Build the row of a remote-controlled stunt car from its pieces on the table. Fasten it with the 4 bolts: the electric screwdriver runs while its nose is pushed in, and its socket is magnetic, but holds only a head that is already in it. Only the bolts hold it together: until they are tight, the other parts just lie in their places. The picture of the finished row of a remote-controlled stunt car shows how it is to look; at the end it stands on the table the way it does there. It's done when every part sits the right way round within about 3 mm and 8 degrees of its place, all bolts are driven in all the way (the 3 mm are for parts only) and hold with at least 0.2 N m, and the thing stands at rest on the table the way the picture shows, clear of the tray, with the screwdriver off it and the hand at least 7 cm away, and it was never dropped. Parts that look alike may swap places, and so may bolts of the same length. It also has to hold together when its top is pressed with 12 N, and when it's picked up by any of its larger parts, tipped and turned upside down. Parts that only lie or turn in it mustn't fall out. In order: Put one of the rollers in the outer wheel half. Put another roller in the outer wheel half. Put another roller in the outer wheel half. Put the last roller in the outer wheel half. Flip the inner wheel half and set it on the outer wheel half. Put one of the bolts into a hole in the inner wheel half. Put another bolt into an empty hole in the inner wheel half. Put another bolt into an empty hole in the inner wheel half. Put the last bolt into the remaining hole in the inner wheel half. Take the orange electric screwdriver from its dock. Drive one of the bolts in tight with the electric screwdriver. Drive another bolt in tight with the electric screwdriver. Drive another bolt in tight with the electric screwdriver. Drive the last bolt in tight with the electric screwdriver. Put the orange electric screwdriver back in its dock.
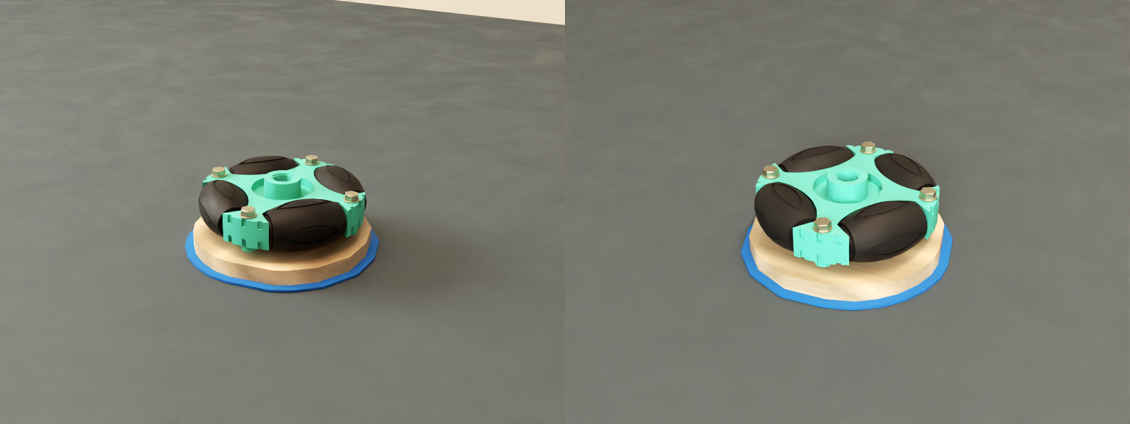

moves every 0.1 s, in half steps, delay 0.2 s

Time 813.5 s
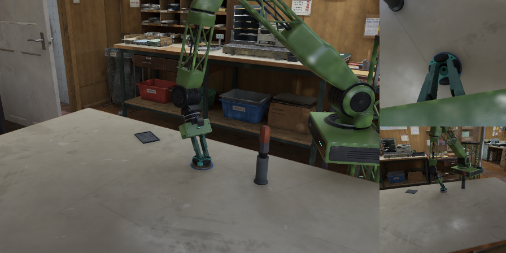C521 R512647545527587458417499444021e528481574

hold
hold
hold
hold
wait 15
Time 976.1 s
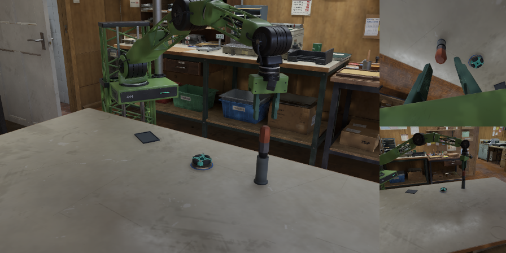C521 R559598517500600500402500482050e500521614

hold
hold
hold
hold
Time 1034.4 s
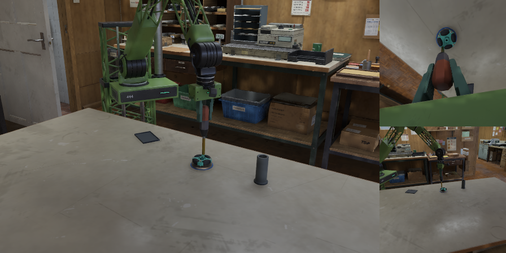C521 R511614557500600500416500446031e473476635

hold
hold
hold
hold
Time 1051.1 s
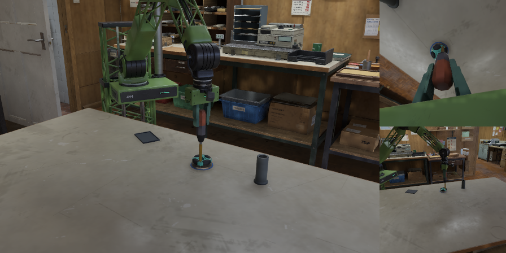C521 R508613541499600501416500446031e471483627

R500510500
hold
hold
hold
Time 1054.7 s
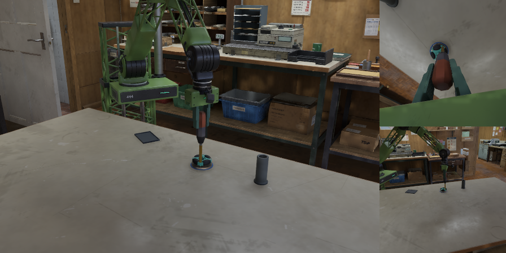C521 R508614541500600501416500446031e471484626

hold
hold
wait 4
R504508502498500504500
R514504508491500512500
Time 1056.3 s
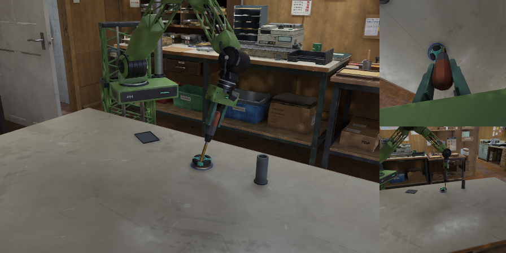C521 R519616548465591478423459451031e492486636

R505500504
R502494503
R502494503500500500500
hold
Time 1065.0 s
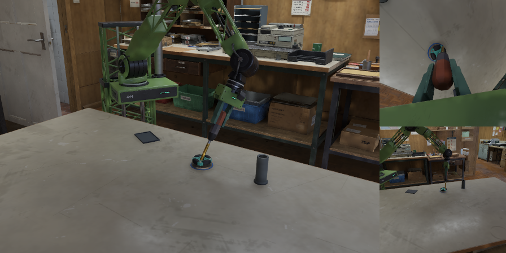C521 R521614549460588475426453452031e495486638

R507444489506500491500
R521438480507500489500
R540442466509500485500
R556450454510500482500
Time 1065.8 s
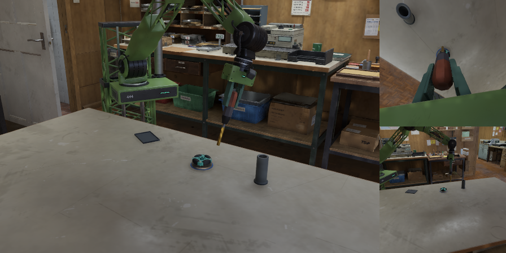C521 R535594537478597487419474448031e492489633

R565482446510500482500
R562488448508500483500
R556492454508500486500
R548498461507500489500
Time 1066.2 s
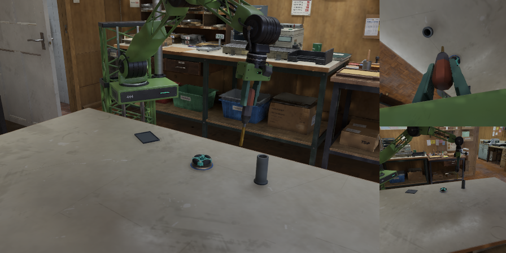C521 R549590525491600496416490446031e496505622

R535504473505500492500
R521506485501500494500
R508508495
R502508499
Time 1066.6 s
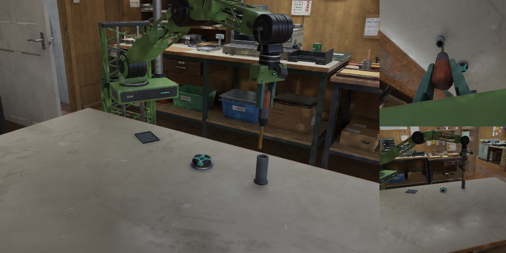C521 R559590518499600500416499445031e500519615

hold
hold
R500498500
hold
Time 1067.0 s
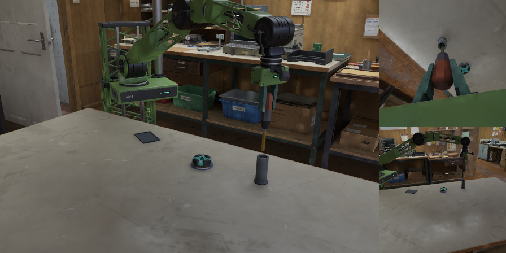C521 R559591517500600500416500445031e500519615

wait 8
R500500500
R500506500
R500514500500502500500
R502524499
R502530499
R502538499
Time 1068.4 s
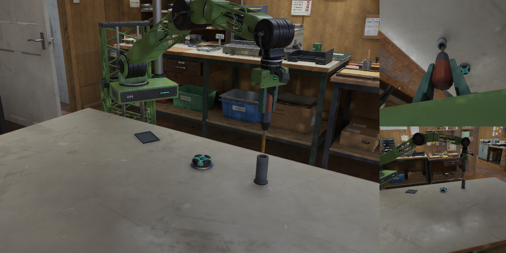C521 R559594517500600500416500446031e500520614

R501544502
R501548502
R501548502
R499546503
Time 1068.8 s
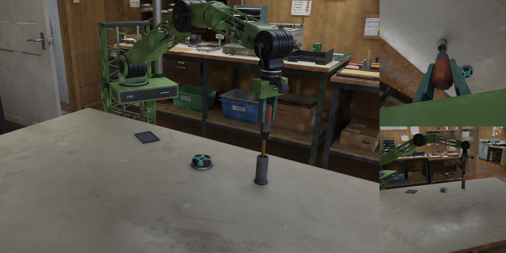C521 R560603517500600500416500446031e501523614

R498544501
R498536501
R502530499
R500520500
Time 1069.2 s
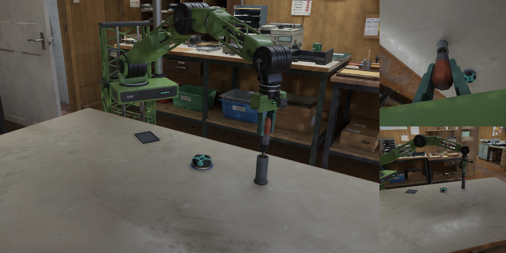C521 R559614518500600500416500446031e501525613

R500512500
R498504501
R500502500
R500500500
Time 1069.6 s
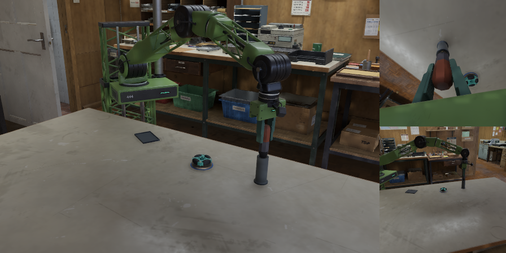C521 R560618517500600500416500446031e502527612

R500500500500500500515
R500500500500500500513
hold
hold
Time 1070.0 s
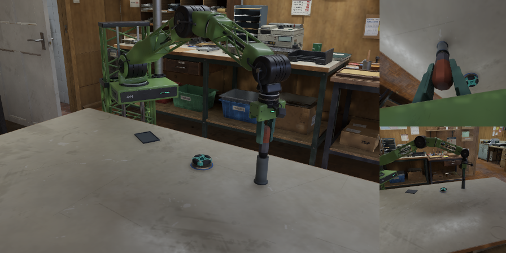C521 R560618517500600500416500446039e502527612

hold
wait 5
R500498500
R500492500
R500484500
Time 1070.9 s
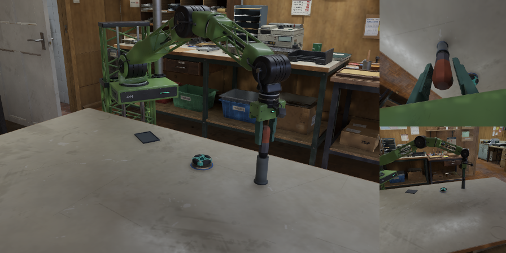C521 R560618517499600500416500446044e502527612

R501474502
R501466502
R500454500
R500444500
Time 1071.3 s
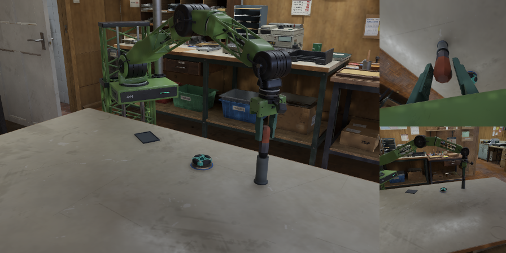C521 R560613518500600500416500446044e501525613

R498438501
R500442500
R501452497
R499464498
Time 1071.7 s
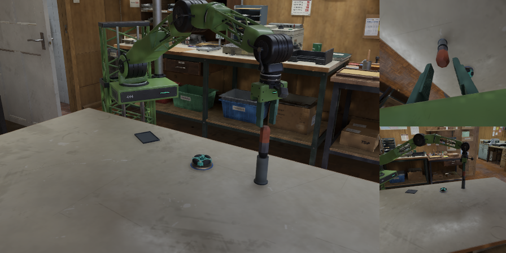C521 R560600518500600500416500446044e500521614

R500474500
R500482500
hold
hold
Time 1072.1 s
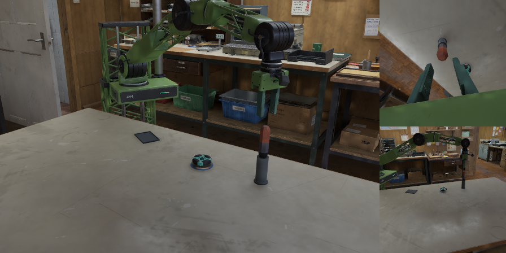C521 R560594517500600500416500446044e500520615

hold
hold
hold
hold
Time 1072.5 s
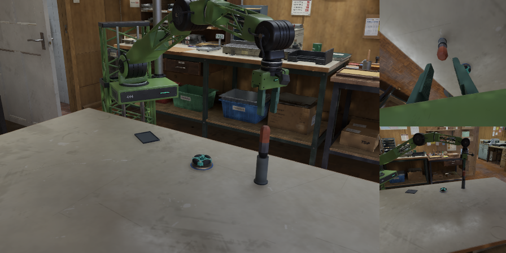C521 R560594517500600500416500446044e500520615

hold
hold
hold
hold
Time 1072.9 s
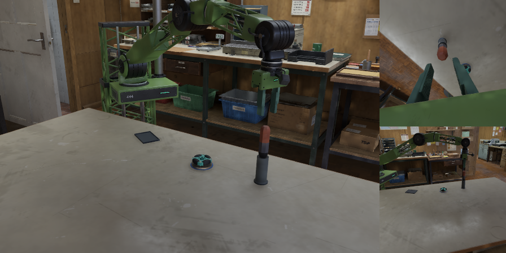C521 R560594517500600500416500446044e500520615

done
